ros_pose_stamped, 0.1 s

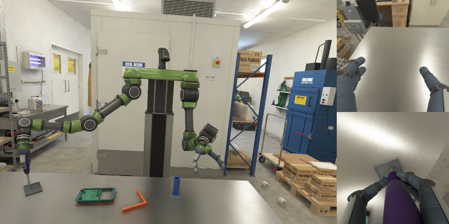R 473 -749 907, -4 -1 -100, -90 -42 4, 17, tips 0 -17 144, 12 16 146, -12 19 146. L 633 264 1013, 78 16 -60, 9 -99 -14, 118, tips 0 68 145, 12 -67 146, -12 -67 147. Base. Camera 1473 0 1433, -98 5 -17, 4 100 6
right_pose: {position: {x: 0.4731, y: -0.7487, z: 0.9070}, orientation: {x: 0.844, y: -0.536, z: -0.013, w: 0.014}}
right_gripper: {position: 0.0172}
right_thumb: {thumb_x: 0.0000, thumb_y: -0.0168, thumb_z: 0.1438}
right_index: {index_x: 0.0115, index_y: 0.0158, index_z: 0.1460}
right_middle: {middle_x: -0.0115, middle_y: 0.0191, middle_z: 0.1458}
left_pose: {position: {x: 0.6326, y: 0.2636, z: 1.0134}, orientation: {x: -0.895, y: -0.011, z: -0.438, w: 0.083}}
left_gripper: {position: 0.1180}
left_thumb: {thumb_x: 0.0000, thumb_y: 0.0681, thumb_z: 0.1454}
left_index: {index_x: 0.0115, index_y: -0.0671, index_z: 0.1462}
left_middle: {middle_x: -0.0115, middle_y: -0.0669, middle_z: 0.1468}
base: {forward: 0.0000, left: 0.0000, turn_left: 0.000}

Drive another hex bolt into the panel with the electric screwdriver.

right_pose: {position: {x: 0.4664, y: -0.7649, z: 0.9066}, orientation: {x: 0.873, y: -0.488, z: -0.013, w: 0.014}}
right_gripper: {position: 0.0026}
right_thumb: {thumb_x: 0.0000, thumb_y: 0.0097, thumb_z: 0.1302}
right_index: {index_x: 0.0115, index_y: -0.0055, index_z: 0.1367}
right_middle: {middle_x: -0.0115, middle_y: -0.0053, middle_z: 0.1356}
left_pose: {position: {x: 0.6326, y: 0.2636, z: 1.0134}, orientation: {x: -0.895, y: -0.011, z: -0.438, w: 0.082}}
left_gripper: {position: 0.1179}
left_thumb: {thumb_x: 0.0000, thumb_y: 0.0679, thumb_z: 0.1454}
left_index: {index_x: 0.0115, index_y: -0.0664, index_z: 0.1463}
left_middle: {middle_x: -0.0115, middle_y: -0.0662, middle_z: 0.1465}
